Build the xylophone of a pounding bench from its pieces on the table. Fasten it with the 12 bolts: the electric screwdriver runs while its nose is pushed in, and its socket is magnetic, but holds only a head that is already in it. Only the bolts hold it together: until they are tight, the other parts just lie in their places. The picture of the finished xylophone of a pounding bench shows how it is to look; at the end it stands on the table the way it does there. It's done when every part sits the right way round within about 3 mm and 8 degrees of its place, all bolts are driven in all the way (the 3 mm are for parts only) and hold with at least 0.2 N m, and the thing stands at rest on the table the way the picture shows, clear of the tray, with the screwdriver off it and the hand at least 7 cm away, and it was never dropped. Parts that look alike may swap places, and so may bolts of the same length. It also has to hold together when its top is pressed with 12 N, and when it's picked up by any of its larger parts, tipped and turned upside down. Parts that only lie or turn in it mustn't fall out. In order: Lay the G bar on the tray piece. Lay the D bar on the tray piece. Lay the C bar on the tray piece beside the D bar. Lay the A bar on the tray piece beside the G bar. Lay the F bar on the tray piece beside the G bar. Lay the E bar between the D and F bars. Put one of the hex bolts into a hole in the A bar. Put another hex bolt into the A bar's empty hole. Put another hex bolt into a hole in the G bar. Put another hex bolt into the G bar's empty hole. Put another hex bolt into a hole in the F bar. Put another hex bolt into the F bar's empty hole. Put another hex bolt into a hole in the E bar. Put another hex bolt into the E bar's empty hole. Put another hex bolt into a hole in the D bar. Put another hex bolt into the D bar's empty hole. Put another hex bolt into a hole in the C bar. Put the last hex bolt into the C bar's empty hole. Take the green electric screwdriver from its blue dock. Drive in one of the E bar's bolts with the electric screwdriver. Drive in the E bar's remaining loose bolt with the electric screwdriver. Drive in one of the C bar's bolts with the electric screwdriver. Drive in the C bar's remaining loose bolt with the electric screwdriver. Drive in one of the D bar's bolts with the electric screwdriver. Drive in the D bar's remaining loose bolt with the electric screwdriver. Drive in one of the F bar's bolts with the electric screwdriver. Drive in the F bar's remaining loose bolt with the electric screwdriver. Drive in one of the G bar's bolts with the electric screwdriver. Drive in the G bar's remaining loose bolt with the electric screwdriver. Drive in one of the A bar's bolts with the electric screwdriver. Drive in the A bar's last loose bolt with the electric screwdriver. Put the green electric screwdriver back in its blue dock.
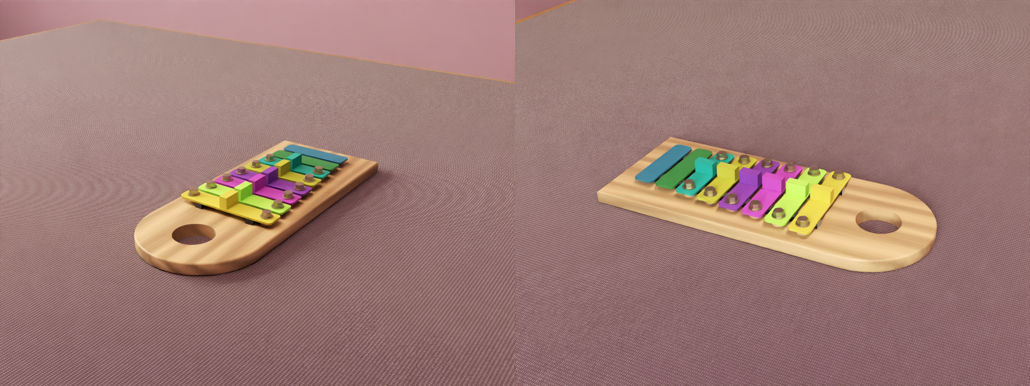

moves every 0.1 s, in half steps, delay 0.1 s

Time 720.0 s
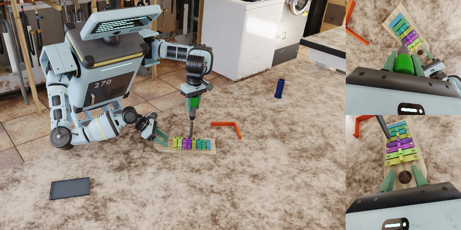C531 R497718555577563496495500400048e383704539 L525676561500600500416500445038e539640634

hold
hold
hold
hold
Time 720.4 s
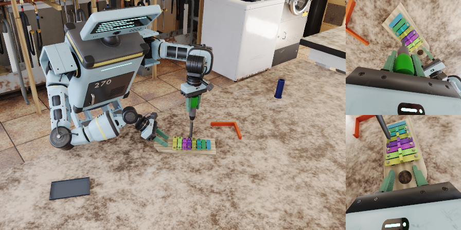C531 R497718555577563496495500400048e383704539 L525676561500600500416500445038e539640634

L492500501501500496500
L482504501502500488500
L475506502503500484500
L473504501502500486500
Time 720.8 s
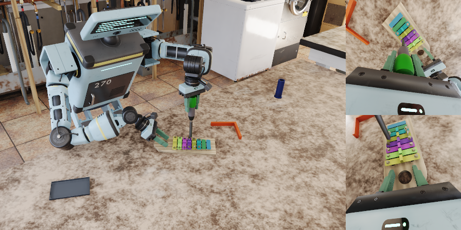C531 R498718555577563496495500400048e383704539 L522677561506600501417505445038e538640633

L475504502502500486500
L475506502503500484500
L482506501502500488500
L492504501
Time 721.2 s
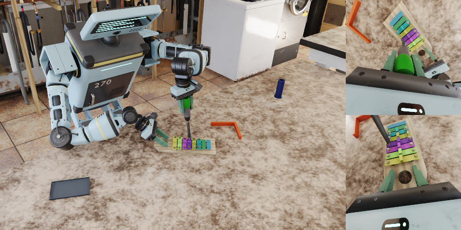C531 R497718555577563496495500400047e383704539 L517678561517599503418515445038e536639630

L502504500
L504506501
L502504500498488500500
L500502500496474499500
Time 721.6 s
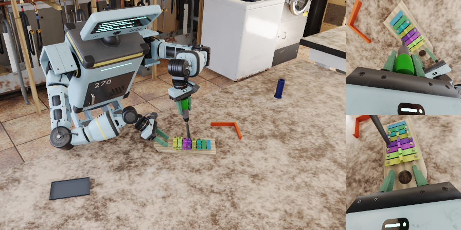C531 R497718555577563496495500400047e383704539 L517680562517598503418516444038e536640630

L500500500494464499500
L500498500492462499500
L500498500492462499500
L500498500494462499500
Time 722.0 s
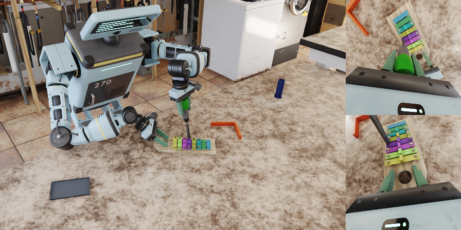C531 R497718555577563496495500400047e383704539 L517680562517598502436513424038e536641630

L500500498494462499500
L500500498494462499500
L500498500494464499500
L498498500492462499500
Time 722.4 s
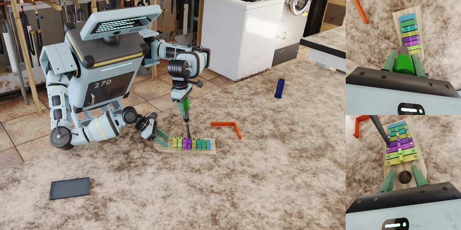C531 R497718555577563496495500400048e383704539 L517680562517598503460510409038e536641630

L498498500492462499500
L500498500494464499500
L500498498496474499500
hold
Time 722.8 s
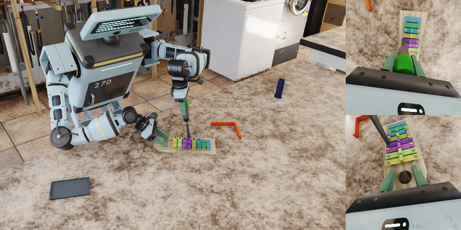C531 R497718555577563496495500400047e383704539 L516680562517598503486505401038e536642629

hold
hold
Le490566486
hold
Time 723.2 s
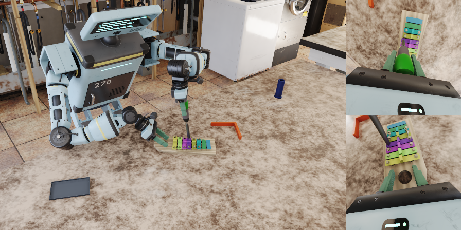C531 R497718555577563496495500400047e383704539 L516680561518598503488505401038e535647628

L502504500500498500500
hold
hold
L508498501499500506500
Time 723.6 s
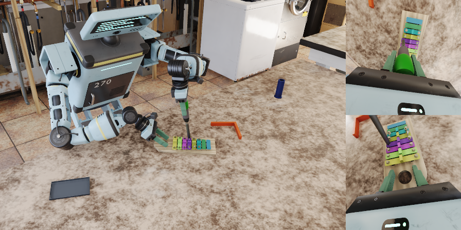C531 R497718555577563496495500400047e383704540 L516680562518598503489505401038e535651627

L518500503498500514500
L524500504497500516500
L522502504497502516500
L522504502499500516500
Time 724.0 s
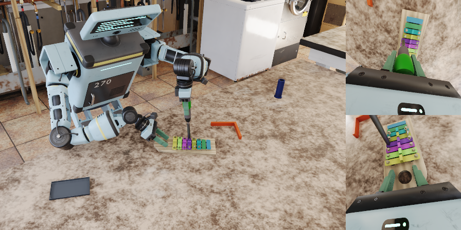C531 R497718555577563496495500400047e383704539 L520680562508600501489502401038e537652631

L520506501500500514500
L512510502499500508500
L506514501
L502514500
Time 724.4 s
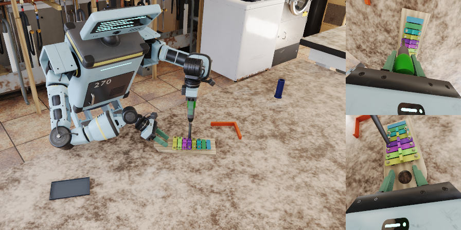C531 R497718555577563496495500400047e383704540 L523680563500600499488499401038e538653633

L500512498502500500500
hold
L500512498
hold
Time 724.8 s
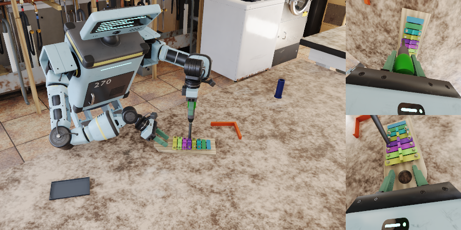C531 R497718555577563496495500400048e383704540 L523681563500600500489500401038e538653633

hold
L500512500
hold
hold
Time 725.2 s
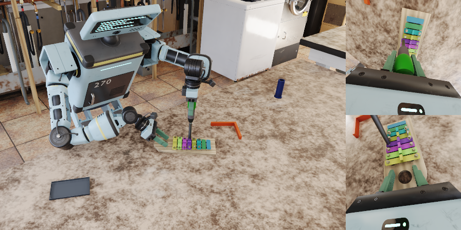C531 R497718555577563496495500400047e383704540 L523681563500600500489500401038e538654633

L500512500
hold
hold
L500512498
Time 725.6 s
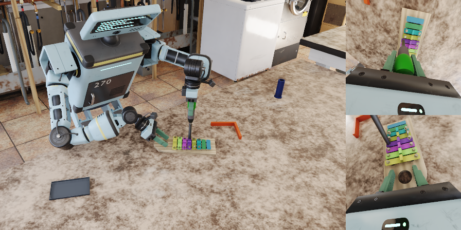C531 R497718555577563496495500400047e383704540 L523681563500600500489500401038e538654633

hold
L500512500
hold
L502512500
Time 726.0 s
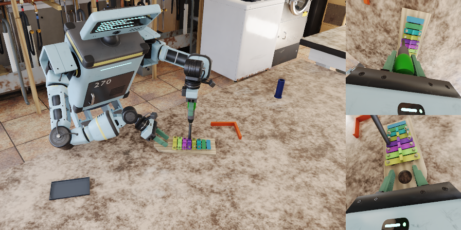C531 R497718555577563496495500400048e383704540 L523682563500600500489500401038e538654633

hold
L500512498
hold
L500512500
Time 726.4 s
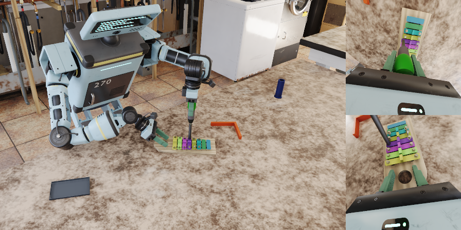C531 R497718555577563496495500400047e383704540 L523682563500600500489500401038e538654633

hold
hold
hold
hold
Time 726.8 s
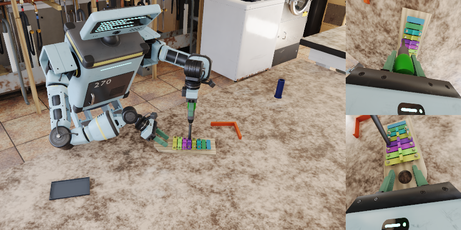C531 R497718555577563496495500400048e383704540 L523682563500600500489500401038e538654633

hold
Le488542490
hold
hold
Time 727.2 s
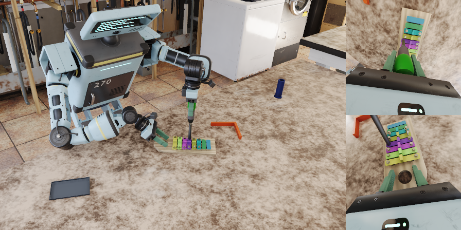C531 R497718555577563496495500400047e383704539 L523682563500600500488500401038e537659632

hold
L500508500
L500504500e504494503
L500496498
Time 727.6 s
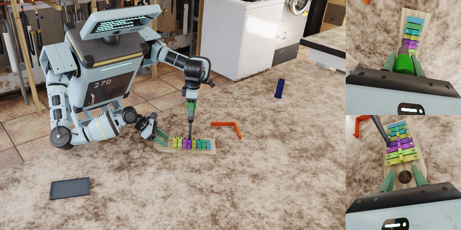C531 R497718555577563496495500400048e383704539 L523682563500600500488500401038e537658632

L500488498e504478501
L501480496
L500472490e499468496
L500478476e492464486
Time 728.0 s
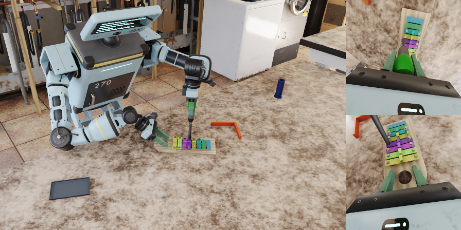C531 R498718555577563496495500400047e383705539 L523679562499600500489500401038e537653631

L501490460e484462477
L501496449e477462468
L504496444e472462465
L503498450e471466467
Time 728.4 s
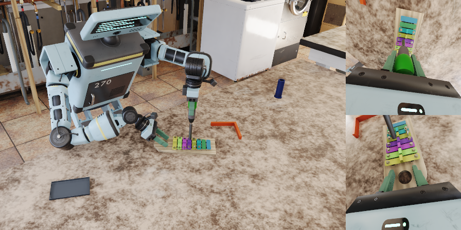C531 R498718555577563496495500400048e383705539 L524677553500600501488501401038e533645624

Re499496504 L502498456
L501500472
L500498486
hold
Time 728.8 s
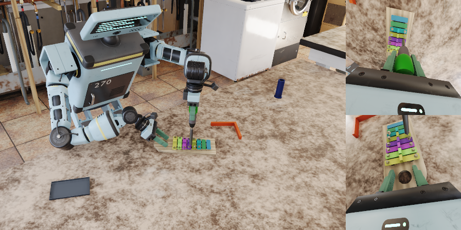C531 R497718555577563496495500400047e383704540 L524677545500600500489500401038e528641620

hold
hold
hold
hold
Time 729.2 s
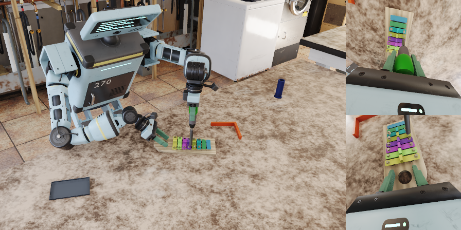C531 R497718555577563496495500400048e383704540 L524677545500600500488500401038e528641620

hold
hold
hold
hold
hold
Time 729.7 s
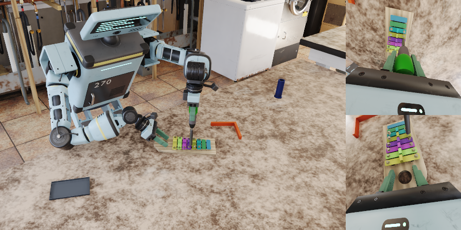C531 R497718555577563496495500400048e383704540 L524677545500600500488500401038e528641620

hold
hold
hold
hold
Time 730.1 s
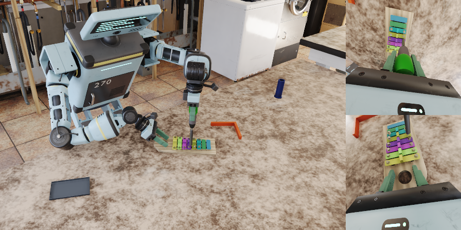C531 R497718555577563496495500400048e383704540 L524677545500600500488500401038e528641620

L500498500
hold
hold
hold
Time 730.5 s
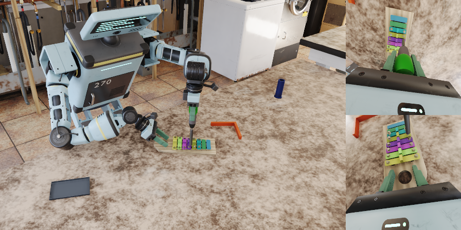C531 R497718555577563496495500400048e383704540 L524677546500600500488500401038e528641620

hold
hold
hold
hold
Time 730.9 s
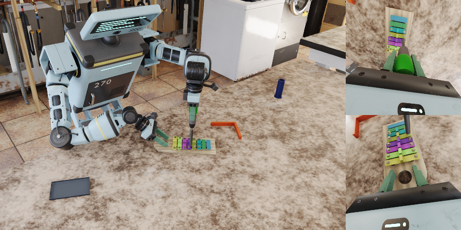C531 R497718555577563496495500400048e383704540 L524677546500600500488500401038e528641620

hold
hold
hold
hold
hold
